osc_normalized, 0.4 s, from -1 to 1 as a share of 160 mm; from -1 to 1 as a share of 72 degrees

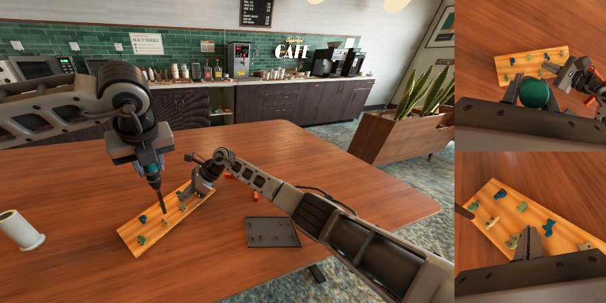R 550 67 26, 0 72 -69, 100 0 0, 2. L 470 111 214, 37 13 -92, 34 -94 1, 32. Base. Head -10 31. Camera 129 -16 446, 85 -16 -51, -18 -98 0

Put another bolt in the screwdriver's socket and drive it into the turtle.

[-0.128, -0.098, 0.278, 0.258, 0.052, 0.139, 0.93, 0.077, -0.259, 0.347, 0.010, -0.006, 0.000, 0.59, 0.000, 0.000, 0.000, 0.000, 0.000]
